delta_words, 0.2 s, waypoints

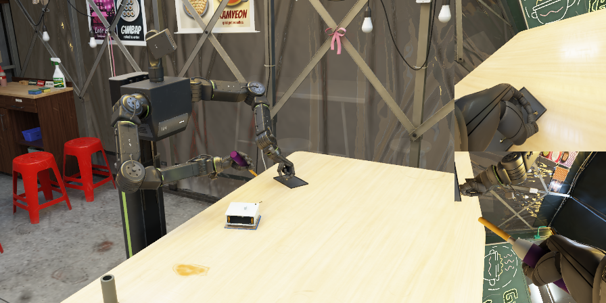R 66 650 1773, 84 36 -40, 54 -66 53, 0, tips 13 37 101, 18 41 104, 5 37 101, -10 40 102, -22 38 90. L 226 804 2010, -5 94 -32, -97 -13 -21, 0, tips 14 -34 90, 16 -44 91, 6 -37 54, -8 -35 48, -18 -34 44. Base. Camera 837, -1 31 95, 100 5 0

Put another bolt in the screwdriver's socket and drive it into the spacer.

R up 1 tipaway 0 open 1t504525486i497476484m499498499l499499500 L left 37 up 8 near 31 tipnear 13 cw 15t501497498i501504498m500501501r500501500l501501501 B500500500
